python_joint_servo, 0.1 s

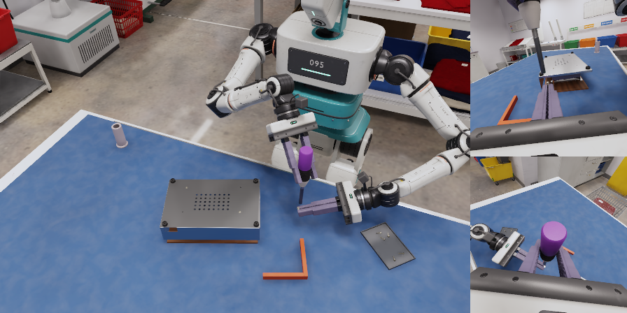R joints 72 4 -52 95 51 -86 24, 532 127 286, 46 53 -71, 76 -65 0, 36. L joints 26 58 -47 104 -46 23 -81, 516 121 113, 50 -84 -22, -86 -51 -2, 2. Torso joints 315. Base. Camera 1268 360 1111, -61 -38 -70, -49 87 -5
right.servo_j([1.260, 0.072, -0.906, 1.666, 0.895, -1.505, 0.412])
right.gripper.move(0.036)
left.servo_j([0.447, 1.012, -0.825, 1.814, -0.803, 0.398, -1.422])
left.gripper.move(0.002)
torso.move(0.315)
base.move(0.000, 0.000, 0.000)

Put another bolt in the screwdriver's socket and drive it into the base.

right.servo_j([1.242, 0.049, -0.930, 1.664, 0.864, -1.486, 0.430])
right.gripper.move(0.000)
left.servo_j([0.327, 1.027, -0.725, 1.833, -0.737, 0.377, -1.498])
left.gripper.move(0.000)
